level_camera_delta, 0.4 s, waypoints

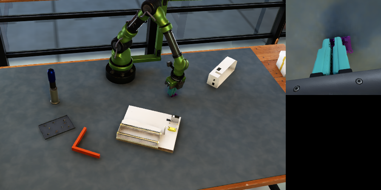R 238 1219 1354, -9 99 14, 82 -1 58, 7. Camera 1243, 5 68 73, 100 -7 0

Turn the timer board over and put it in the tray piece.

R495436415500537500493
